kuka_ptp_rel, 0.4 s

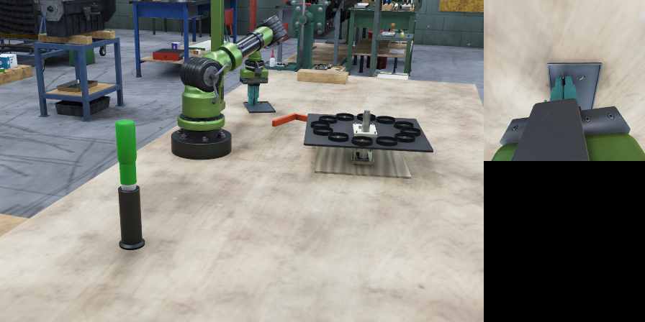R joints -61 70 62 69 -83 82 -30, -14 556 17, -4 6 -100, 81 59 0, 6. Camera 563 -1418 504, -28 90 -33, 95 30 1

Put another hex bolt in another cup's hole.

PTP_REL {A1 0.50, A2 -1.34, A3 0.29, A4 0.42, A5 0.64, A6 0.88, A7 -0.65}
GRIP(0.0)
